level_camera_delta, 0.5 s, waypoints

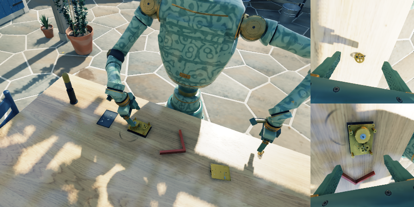R -74 850 722, 38 92 7, 18 -15 97, 90. L 542 892 610, -1 100 -1, 40 1 92, 90. Base. Camera 983, 2 72 69, 100 -3 0

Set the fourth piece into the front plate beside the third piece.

R499500500500500500500 L499500500500500500500 B500535501
